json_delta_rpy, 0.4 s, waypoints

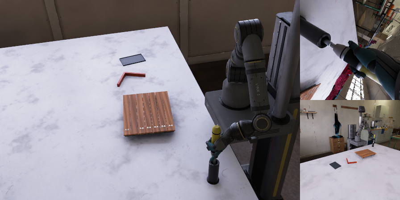R 288 272 937, 54 -71 -45, 74 66 -14, 0, tips 55 80 66, 17 29 69, 4 23 56. Base. Camera 588 1125 1802, -10 -80 -59, -98 17 -6

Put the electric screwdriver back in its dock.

{"arm": {"position": {"x": -0.2, "y": 0.6, "z": -21.2}, "rotation": {"roll": 0.3, "pitch": 0.3, "yaw": 0.1}, "thumb": {"thumb_x": -1.3, "thumb_y": 0.0, "thumb_z": 1.8}, "index": {"index_x": 0.9, "index_y": -0.5, "index_z": -7.4}, "middle": {"middle_x": 0.2, "middle_y": 4.2, "middle_z": -5.6}}, "base": {"forward": 0.2, "left": -0.1, "turn_left": 0.0}}
